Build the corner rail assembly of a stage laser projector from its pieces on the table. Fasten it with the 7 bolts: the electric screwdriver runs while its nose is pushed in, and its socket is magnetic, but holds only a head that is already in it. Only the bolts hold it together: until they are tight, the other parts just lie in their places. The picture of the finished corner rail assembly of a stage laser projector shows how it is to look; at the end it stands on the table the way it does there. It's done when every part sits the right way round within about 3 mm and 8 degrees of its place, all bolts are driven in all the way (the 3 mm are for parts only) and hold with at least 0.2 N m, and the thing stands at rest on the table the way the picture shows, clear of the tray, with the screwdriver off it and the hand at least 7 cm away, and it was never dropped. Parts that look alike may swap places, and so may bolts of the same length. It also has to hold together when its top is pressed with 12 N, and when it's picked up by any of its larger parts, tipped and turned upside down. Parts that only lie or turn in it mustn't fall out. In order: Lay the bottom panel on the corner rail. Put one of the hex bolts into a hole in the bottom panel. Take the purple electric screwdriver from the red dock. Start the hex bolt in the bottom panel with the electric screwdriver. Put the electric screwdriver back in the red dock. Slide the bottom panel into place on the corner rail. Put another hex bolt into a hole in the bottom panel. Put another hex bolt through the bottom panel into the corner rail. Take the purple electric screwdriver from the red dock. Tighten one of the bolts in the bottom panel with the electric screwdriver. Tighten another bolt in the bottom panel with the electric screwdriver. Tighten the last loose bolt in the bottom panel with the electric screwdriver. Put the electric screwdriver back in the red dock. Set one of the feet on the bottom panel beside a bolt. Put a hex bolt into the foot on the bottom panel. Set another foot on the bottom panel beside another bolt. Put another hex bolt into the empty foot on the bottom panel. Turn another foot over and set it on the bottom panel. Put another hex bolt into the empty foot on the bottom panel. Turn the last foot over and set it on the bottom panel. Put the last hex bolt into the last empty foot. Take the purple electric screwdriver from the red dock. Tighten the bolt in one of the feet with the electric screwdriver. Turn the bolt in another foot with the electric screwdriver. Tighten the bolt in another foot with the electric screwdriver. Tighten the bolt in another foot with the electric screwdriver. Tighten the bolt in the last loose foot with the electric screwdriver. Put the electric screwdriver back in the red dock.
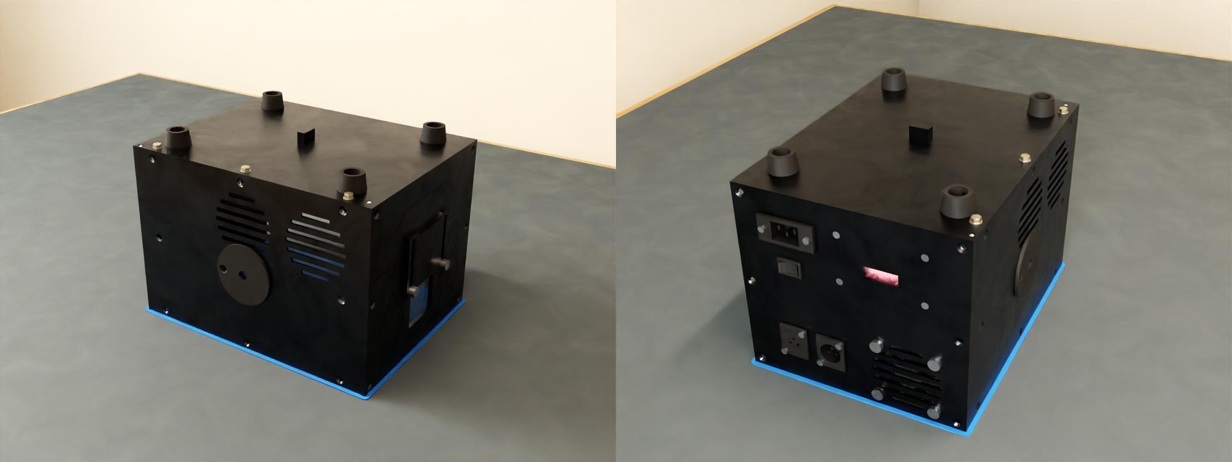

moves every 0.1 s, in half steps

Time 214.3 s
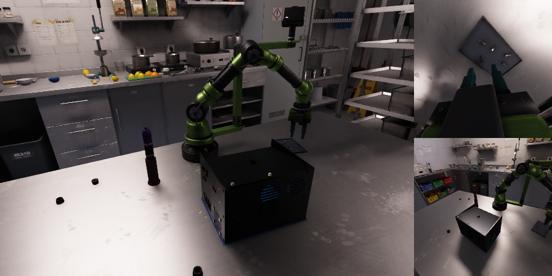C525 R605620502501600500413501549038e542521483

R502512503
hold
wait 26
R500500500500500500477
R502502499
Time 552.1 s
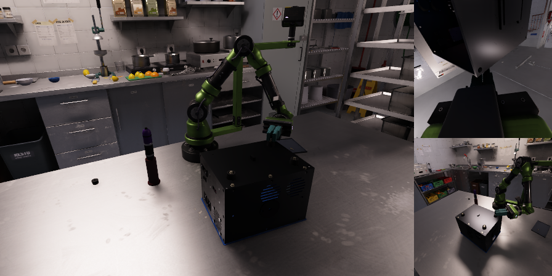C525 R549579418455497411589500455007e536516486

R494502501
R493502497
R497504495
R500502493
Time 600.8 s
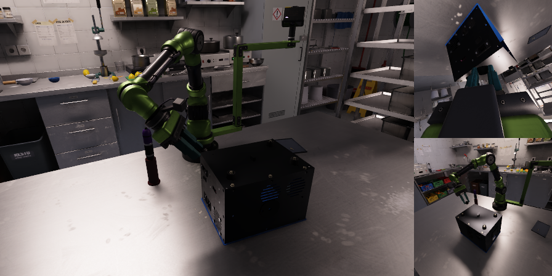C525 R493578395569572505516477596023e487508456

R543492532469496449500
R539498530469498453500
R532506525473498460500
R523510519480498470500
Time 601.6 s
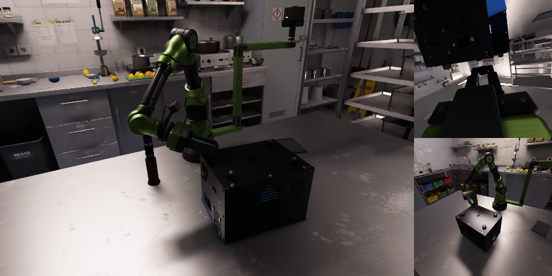C525 R504579403593535492509500600023e482508456

R500502500
hold
hold
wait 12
R500502500
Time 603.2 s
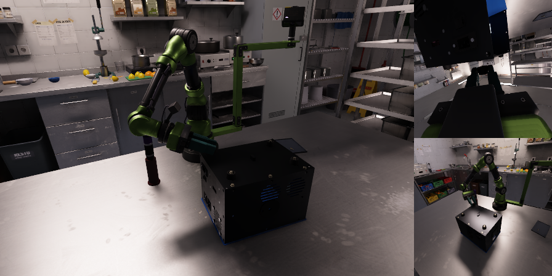C525 R504580403594534491509500600023e482508456

R500508500
R501516502
R501518502
R500514500
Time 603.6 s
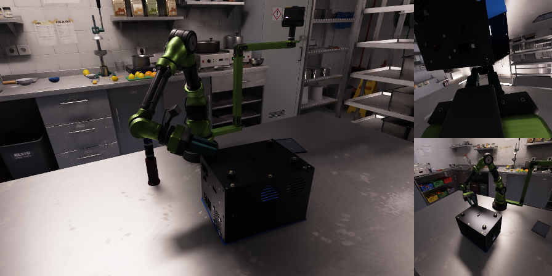C525 R504582403594534491509500600023e482509454

R499510498
R500506500
R500504500
R500504500
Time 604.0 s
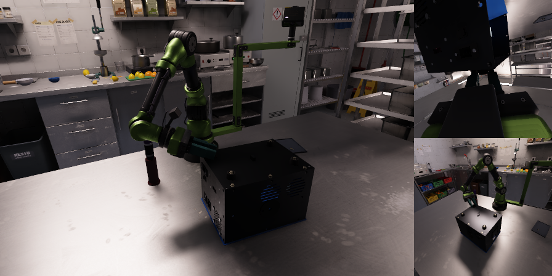C525 R504584403594534491509501600023e481509453

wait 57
R500504500501500502515
hold
hold
hold
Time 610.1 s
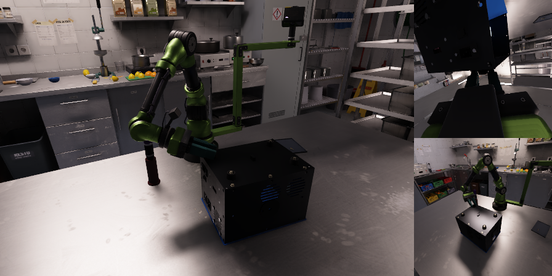C525 R504584403594534492509500600031e481509453

hold
hold
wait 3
R501498502
R502492503501498502500
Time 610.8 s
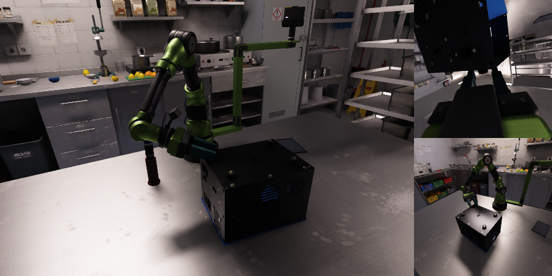C525 R504583403594534492509500600038e481509453

R511482507502492503500
R523472512504486507500
R539470518507478512500
R553470529508468516500
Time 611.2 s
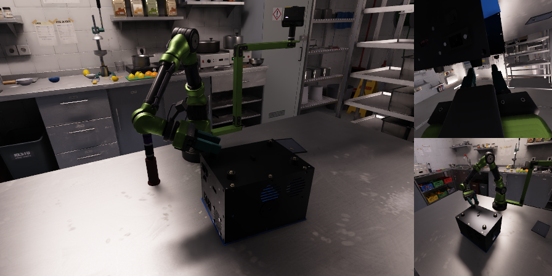C525 R507579405593538499502498600038e484507458

R565476538508460521500
R572482545507454524500
R574490549506450525500
R572496550504450526500
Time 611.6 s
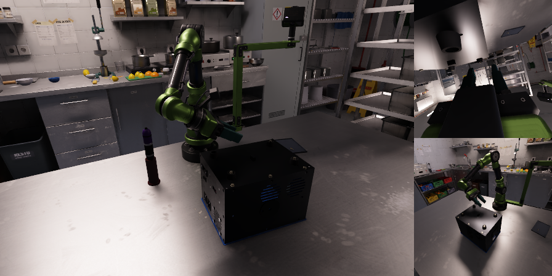C525 R521575414581551528472491596038e490505462

R569502552500450528500
R565504554496448528500
R564508555493448527500
R564510555489450525500
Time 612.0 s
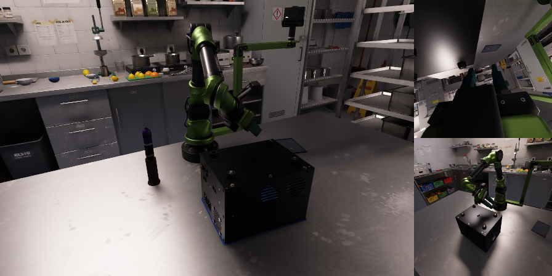C525 R536575425553566553442483579038e496504464

R562512556486450523500
R560516557483450522500
R560518557481450519500
R560522557479450515500
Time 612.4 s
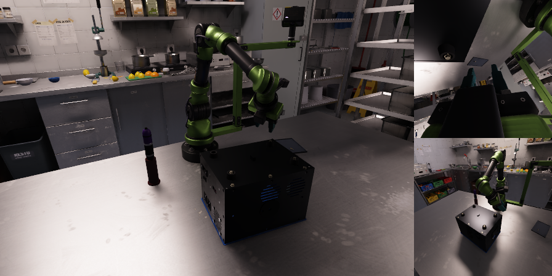C525 R550579439515580558417478552038e503505467

R560524560477452512500
R560526560475452508500
R561528559473452505500
R562530560472454500500
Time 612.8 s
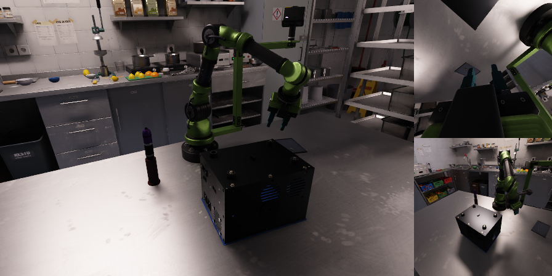C525 R561584450493589545406479527038e510505470

R563532565475456497500
R562536568477456493500
R559540570478458490500
R557542571478460487500
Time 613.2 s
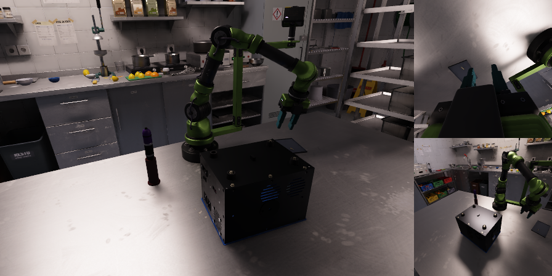C525 R576592466484596521401485494038e517506474

R553548571482460485500
R549554573483462484500
R544560572486466485500
R539566568491470485500
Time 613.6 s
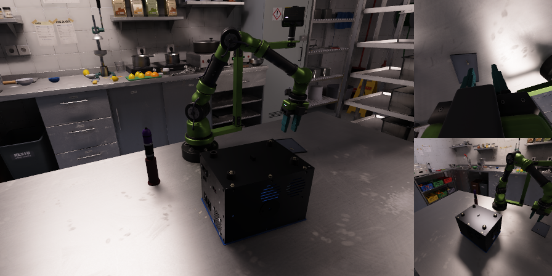C525 R586603482491599505405493469038e524509478

R532566560493474485500
R526564550495480489500
R519554535497486490500
R512544523497490495500
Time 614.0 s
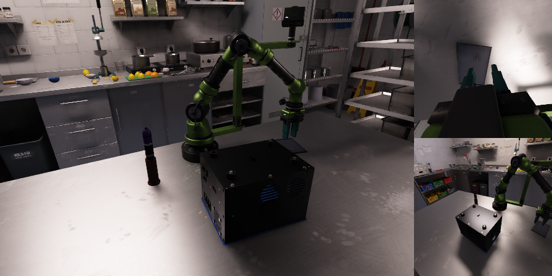C525 R592615492498600501411498455038e532513481

R507530515498494497500
R505518509
R501508502501498497500
R500504500
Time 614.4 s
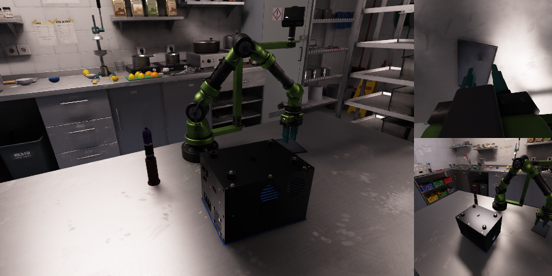C525 R593621495501600500413500451038e534515481

R500502500500500500500
hold
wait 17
R500500500500500500476
R500502500
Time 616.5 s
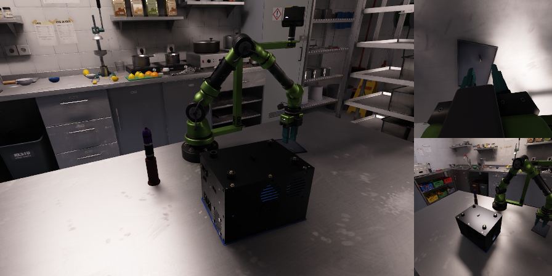C525 R593622495501600500413500451038e534515481

R500504500
R503510501500502500500
R503518501
R505524501500502500500
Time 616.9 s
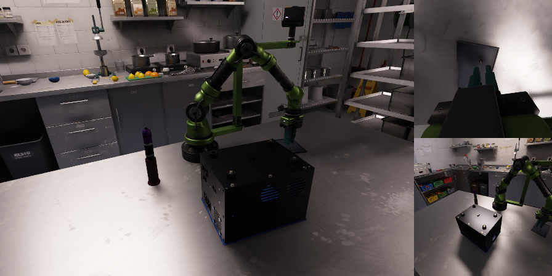C525 R593624495500600500412500452014e536516481

R505526501500502500500
R503522501500502500500
R502518499
R500514500
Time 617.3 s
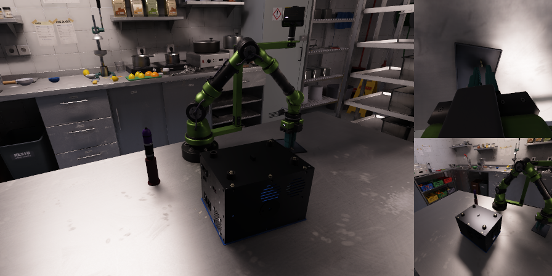C525 R594629495500600500412500453014e539518481

R500512500
R500510500
R500508500
R500504500
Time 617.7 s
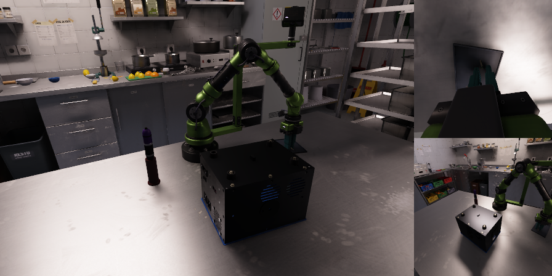C525 R594631495500600500412500453014e540519481

R500502500
R500502500
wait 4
R500502500500500500497
hold
hold
R500502500500500500497
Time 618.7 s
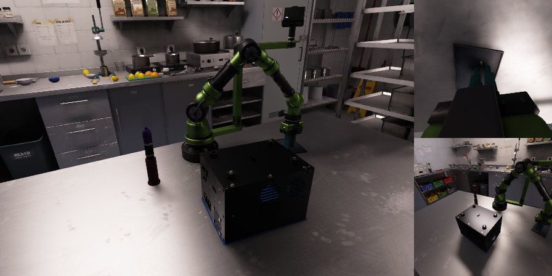C525 R594631495500600500412500453009e540519481

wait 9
R500502500500500500503
R498500501
hold
hold
hold
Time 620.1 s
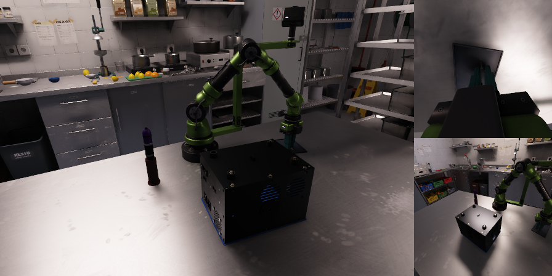C525 R594631496500600500412500453012e540519481

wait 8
R500500500500500500497
hold
hold
hold
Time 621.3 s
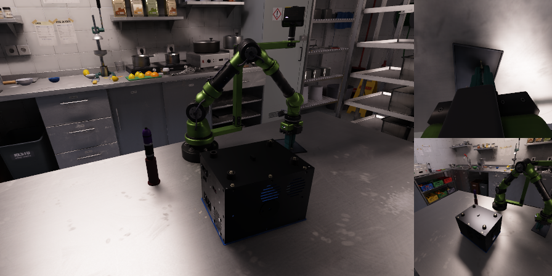C525 R594631496500600500412500453008e540519481

R500500500500502500497
hold
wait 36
R500498500
hold
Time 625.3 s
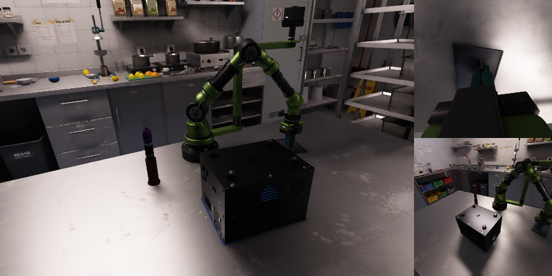C525 R594631496500600500411500454007e540519481

R500492500
R499484498
R496468493501502502500
R493454488500506504500
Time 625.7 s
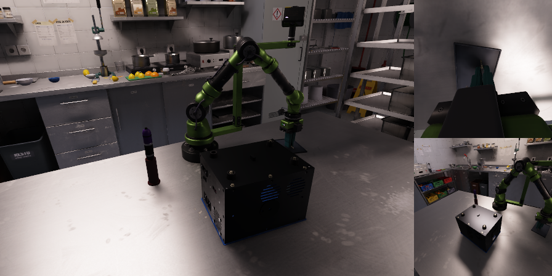C525 R594628495500600500411500454007e538517481

R488438477502512508500
R482428466505516511500
R472424454507522515500
R465422446509526518500
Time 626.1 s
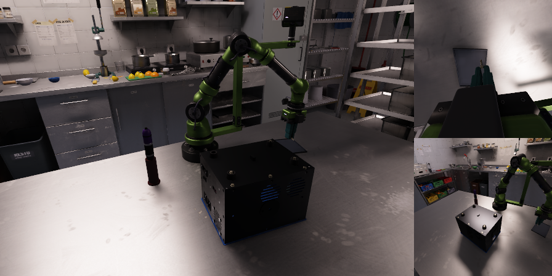C525 R590613488493600503407494465007e530512479

R458426439510530520500
R455434434512534521500
R450442432517536520500
R445446433520536518500
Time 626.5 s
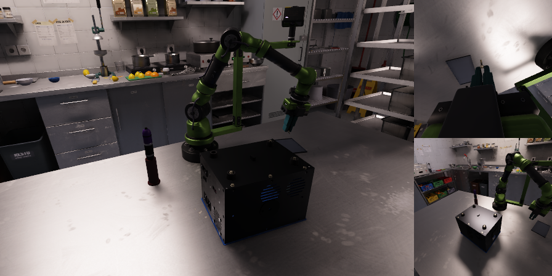C525 R581598474481597516402483487007e522509475

R442452435524538516500
R441456438526538512500
R439460439529540508500
R435462439529540506500
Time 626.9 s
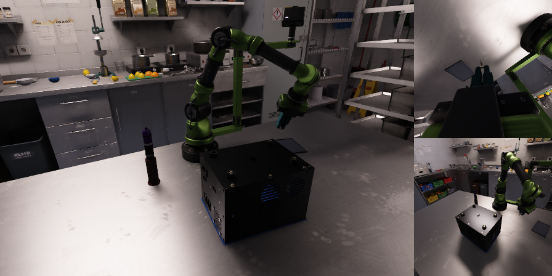C525 R568588461481590540404475511007e515507470

R434464442529540501500
R436468445528540497500
R436470448529542494500
R436472448529542490500
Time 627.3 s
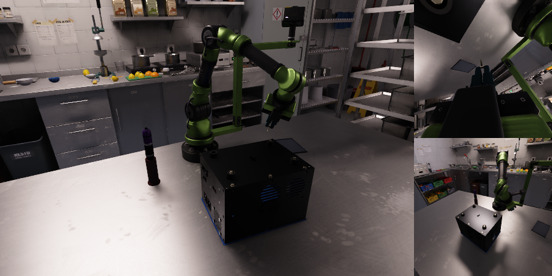C525 R556582450495580559409472530007e508506466

R435474451528542485500
R433476452525544483500
R433478452523544479500
R433480452520544476500
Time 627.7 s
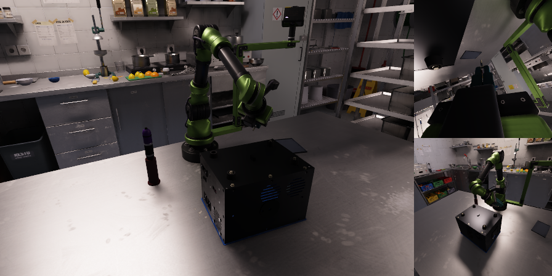C525 R540575437529564571421474556007e500506462

R435484455517546474500
R437484458514546473500
R437486458510546470500
R435488458507546470500
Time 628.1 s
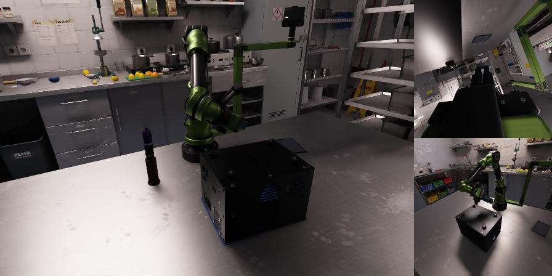C525 R527572428564547561439482577007e492506460

R433490459503548470500
R434494461500548469500
R437498461496546470500
R439502462494546471500
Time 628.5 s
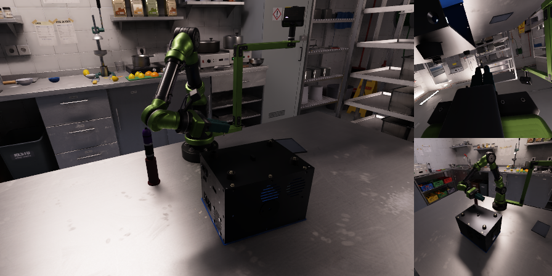C525 R513570419590529534467492594007e484507457

R449506466494540475500
R458508469493534481500
R469508476494524487500
R480506486498516492500
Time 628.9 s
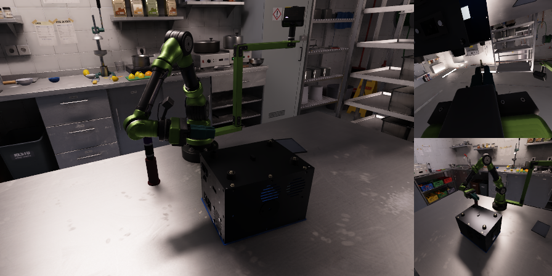C525 R503572412598515509491499600007e478510454

R490504492498508497500
hold
R499502498500500500500
hold
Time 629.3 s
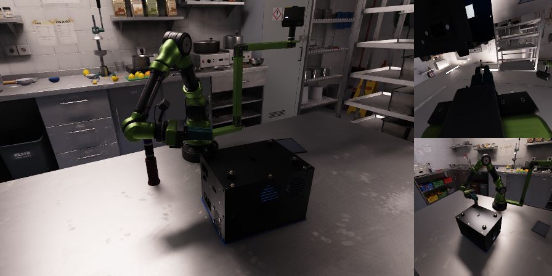C525 R502573411599513505495500600007e477510453

hold
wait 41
R501500497
R502500492
R506502480
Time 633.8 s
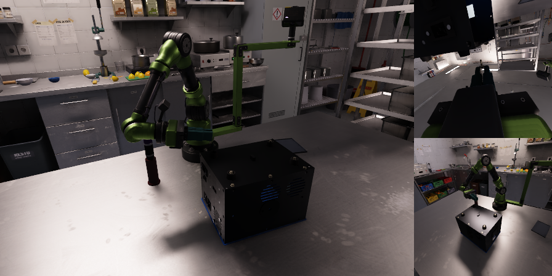C525 R502573410599513505494500600007e477510453

R509504469
R508508467
R507512473
R502516485
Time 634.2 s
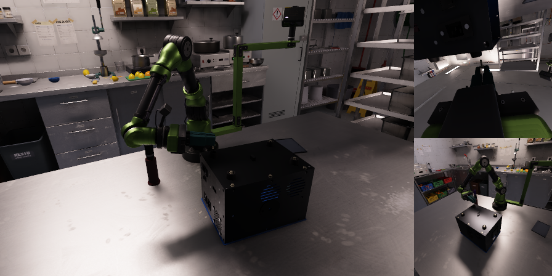C525 R504574404599513506494500600007e478513448

R500516493
R501516497
R500514500
R500510500
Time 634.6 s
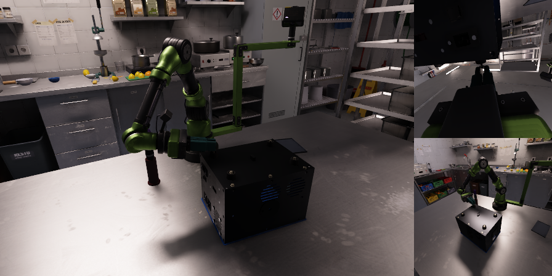C525 R504577403599513506494500600007e477515446

R500508500
R500506500
hold
hold
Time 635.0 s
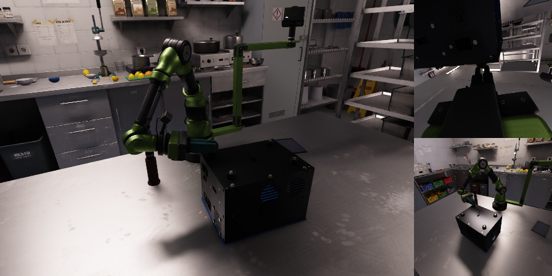C525 R504579403599513505494500600007e477515445

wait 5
R500502500
hold
R500504500
hold
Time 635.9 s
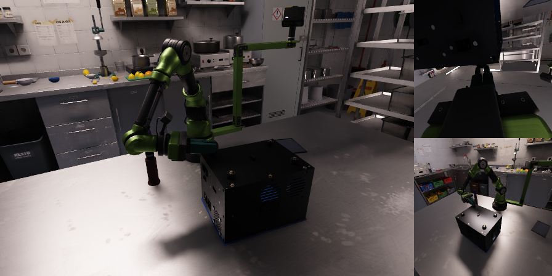C525 R504579403599513505494500600007e477515445

R501504502
hold
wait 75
R500500500
R500498500
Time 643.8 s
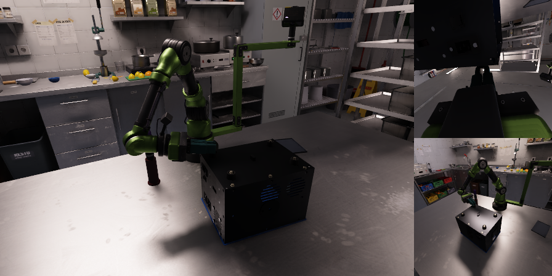C525 R504579403599513505495500600007e477515445

hold
R500498500500500500521
hold
hold
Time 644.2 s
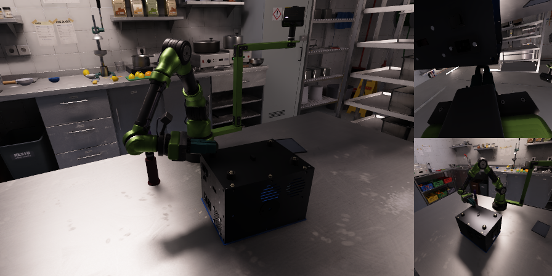C525 R504579403599513505494500600007e477515445

hold
hold
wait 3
R500498500
R496492500
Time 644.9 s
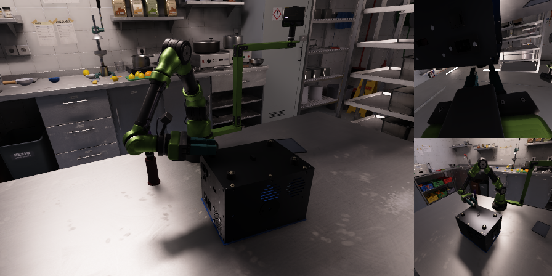C525 R504579403599513505494500600028e477515445

R490486503500500504500
R484482508500500512500
R477478512502500522532
R466476518503500536500
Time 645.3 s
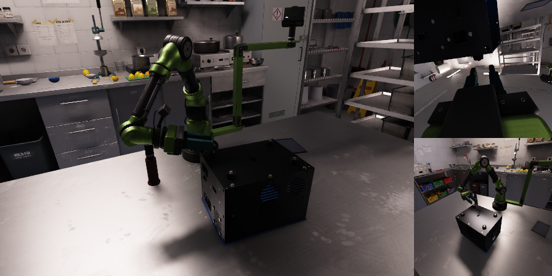C525 R501575405597522505495499600028e478512450

R456478524504498545500
R449486528504498553500
R445492533503500559500
R445494536504500561500
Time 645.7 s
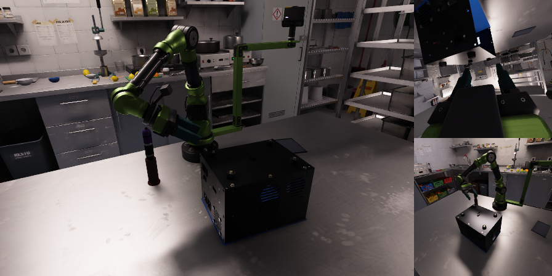C525 R491572411582556506495495600060e483505464

R444496539505500562500
R444500539503500563500
R444500539501502563500
R444502539501502563500
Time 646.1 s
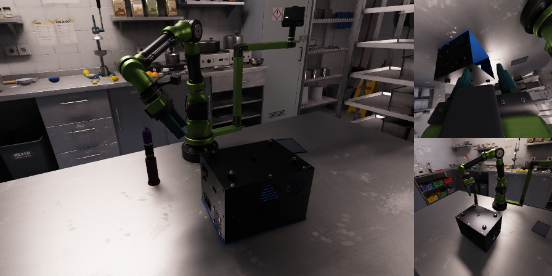C525 R480572418554584507498493600060e486500480

R443502541502502562500
R443502541502504562500
R446504542500504561500
R448508541498502562500
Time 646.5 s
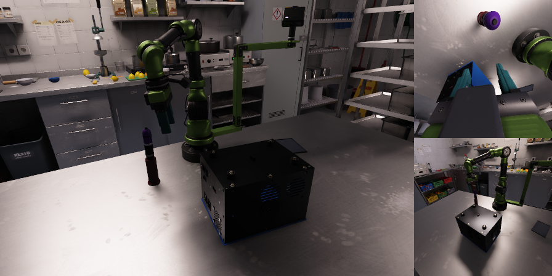C525 R466572427506600505505494600060e486500497

R448510538499502559500e513508556
R452510534499504552500
R460512527498504543500
R474510518499502529500
